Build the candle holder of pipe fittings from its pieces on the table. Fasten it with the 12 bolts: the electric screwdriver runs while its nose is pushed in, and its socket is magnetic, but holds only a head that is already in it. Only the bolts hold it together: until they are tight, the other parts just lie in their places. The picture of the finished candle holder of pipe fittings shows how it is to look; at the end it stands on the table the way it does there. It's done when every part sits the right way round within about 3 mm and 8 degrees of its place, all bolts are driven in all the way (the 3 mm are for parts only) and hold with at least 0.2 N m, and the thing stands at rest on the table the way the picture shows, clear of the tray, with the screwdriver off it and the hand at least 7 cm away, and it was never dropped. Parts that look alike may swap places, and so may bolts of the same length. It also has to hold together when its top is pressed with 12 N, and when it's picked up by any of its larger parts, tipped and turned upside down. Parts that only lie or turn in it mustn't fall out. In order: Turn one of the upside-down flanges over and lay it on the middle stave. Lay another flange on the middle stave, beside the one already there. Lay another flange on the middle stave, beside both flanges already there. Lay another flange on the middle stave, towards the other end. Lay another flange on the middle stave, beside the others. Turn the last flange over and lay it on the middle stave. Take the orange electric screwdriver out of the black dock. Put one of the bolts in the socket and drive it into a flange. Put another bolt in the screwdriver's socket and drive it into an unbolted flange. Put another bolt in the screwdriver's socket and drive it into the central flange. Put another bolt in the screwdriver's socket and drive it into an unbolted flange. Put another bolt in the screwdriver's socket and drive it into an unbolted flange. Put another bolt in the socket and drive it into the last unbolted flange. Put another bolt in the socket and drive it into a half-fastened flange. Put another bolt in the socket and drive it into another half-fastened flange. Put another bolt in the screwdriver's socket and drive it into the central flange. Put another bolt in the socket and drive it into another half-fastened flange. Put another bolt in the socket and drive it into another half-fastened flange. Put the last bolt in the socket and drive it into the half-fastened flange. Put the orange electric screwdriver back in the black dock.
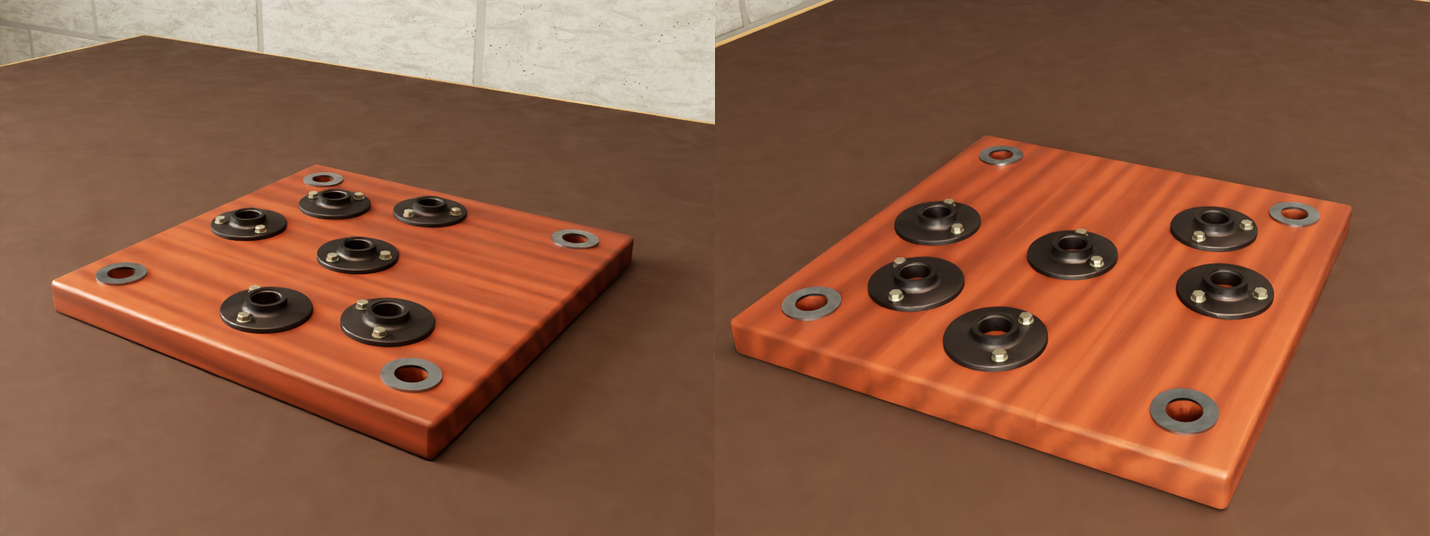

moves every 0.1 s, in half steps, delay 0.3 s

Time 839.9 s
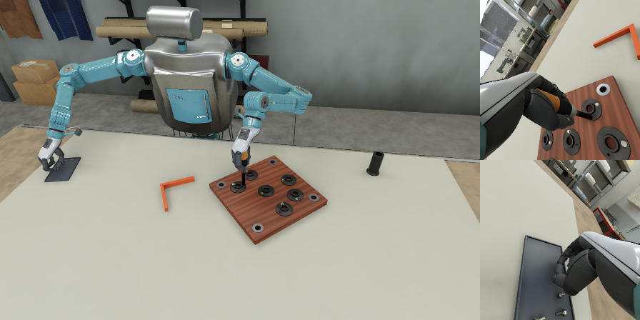C539 R304698478497600494453493412000t518540606i519553608m507544566e304637573 L498668442508599493551502586020t515478625i525441626m507445626e554645515

hold
hold
hold
hold
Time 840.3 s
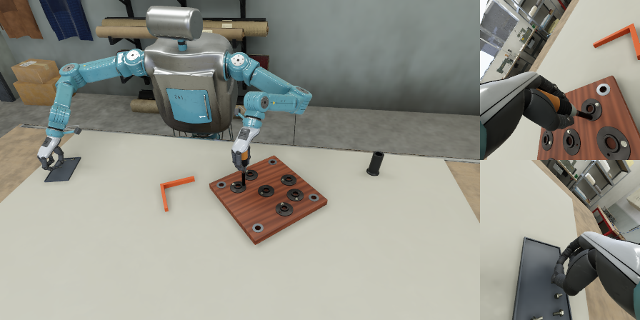C539 R304696478497600494453493412000t518540606i519553608m507545564e304637574 L498668442508599493551502586020t515478625i525441626m507445626e554645515

hold
hold
hold
Lt504485497
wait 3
R502496501 Lt503485497
R504492499502496501500
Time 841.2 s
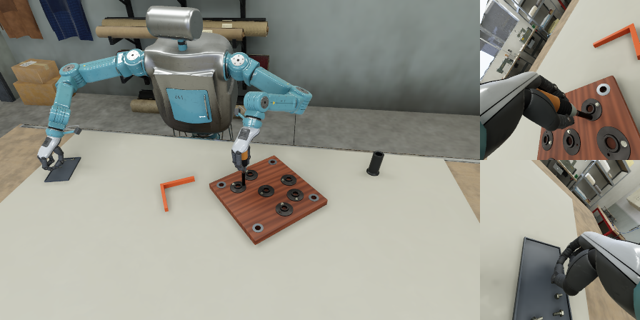C539 R304696478497600494453493412000t518540606i519553608m507545564e304637574 L498668442508599493551502586020t516478625i525441626m507445626e554645515

R513480498503484505500
R525468495503472509500
R538454493503460516500
R550450493504448520500 L500498500
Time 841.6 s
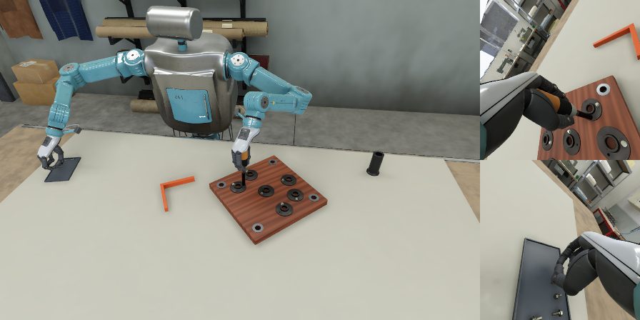C539 R305695478497600495455494411000t518540606i519553608m507545564e304636574 L498668442508599493551502586020t516478625i525441626m507445626e554645515

R561454492504442522500 L500490500
R568462492501440523500 L500482500
R574470492499438525500 L498468499
R578478491497438524500 L497460501
